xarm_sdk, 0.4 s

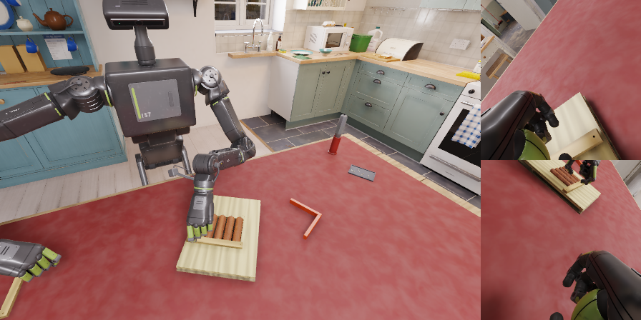R 429 -406 78, -12 -1 -99, 35 94 -5, 22, tips 17 22 106, 17 73 108, 6 44 74, -10 40 66, -21 39 60. L 491 9 70, 3 0 -100, -85 52 -2, 22, tips 16 -21 107, 17 -72 108, 6 -44 74, -10 -40 66, -21 -39 59. Base. Camera 944 -78 681, -72 37 -58, 43 90 3
right.set_servo_cartesian([428.8, -406.4, 77.9, -177.2, -6.6, 159.3])
right.set_gripper_position(193)
right.move_thumb(16.7, 21.5, 106.3)
right.move_index(16.8, 72.6, 107.7)
right.move_middle(6.5, 44.0, 73.8)
right.move_ring(-10.0, 40.2, 65.9)
right.move_little(-21.2, 39.4, 59.6)
left.set_servo_cartesian([490.8, 9.0, 70.2, -178.7, 0.7, -121.4])
left.set_gripper_position(196)
left.move_thumb(16.3, -20.9, 106.7)
left.move_index(16.6, -72.3, 107.6)
left.move_middle(6.5, -43.7, 74.2)
left.move_ring(-10.1, -40.0, 65.6)
left.move_little(-21.3, -38.7, 59.2)
base.move(0.0, 0.0, 0.0)

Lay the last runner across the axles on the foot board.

right.set_servo_cartesian([392.6, -485.5, 70.5, -179.7, -1.7, 171.1])
right.set_gripper_position(192)
right.move_thumb(16.9, 21.2, 106.5)
right.move_index(17.0, 72.1, 107.6)
right.move_middle(6.5, 44.0, 74.0)
right.move_ring(-10.0, 40.2, 65.3)
right.move_little(-20.9, 39.5, 59.4)
left.set_servo_cartesian([490.6, 8.8, 71.0, -178.7, 0.7, -121.4])
left.set_gripper_position(197)
left.move_index(16.5, -72.3, 107.5)
left.move_middle(6.5, -43.7, 74.3)
left.move_ring(-10.1, -39.8, 65.0)
left.move_little(-21.3, -38.7, 59.3)
